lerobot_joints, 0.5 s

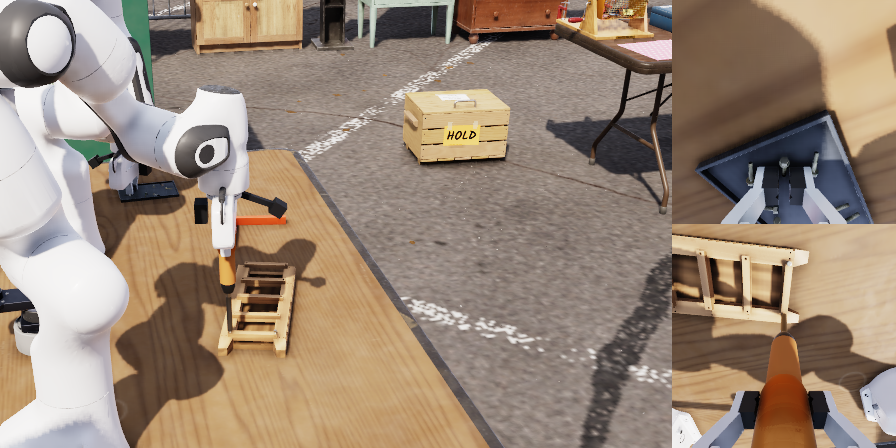R joints 25 -21 20 158 10 42 48, 335 -101 220, 1 0 -100, -20 -98 0, 34. L joints -65 18 1 163 -6 0 -84, 216 664 15, 0 -1 -100, 42 91 0, 7. Camera 111 -1511 940, 26 86 -43, 96 -28 2
{"right_j1.pos": 25.0, "right_j2.pos": -20.6, "right_j3.pos": 19.7, "right_j4.pos": 157.8, "right_j5.pos": 9.6, "right_j6.pos": 42.0, "right_j7.pos": 48.2, "right_grip.pos": 43, "left_j1.pos": -65.1, "left_j2.pos": 18.1, "left_j3.pos": 0.7, "left_j4.pos": 162.7, "left_j5.pos": -5.6, "left_j6.pos": -0.2, "left_j7.pos": -83.9, "left_grip.pos": 9}

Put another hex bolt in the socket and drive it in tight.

{"right_j1.pos": 25.0, "right_j2.pos": -20.1, "right_j3.pos": 19.6, "right_j4.pos": 158.3, "right_j5.pos": 9.8, "right_j6.pos": 40.8, "right_j7.pos": 48.0, "right_grip.pos": 0, "left_j1.pos": -65.1, "left_j2.pos": 18.1, "left_j3.pos": 0.7, "left_j4.pos": 162.7, "left_j5.pos": -5.6, "left_j6.pos": -0.2, "left_j7.pos": -83.9, "left_grip.pos": 1}
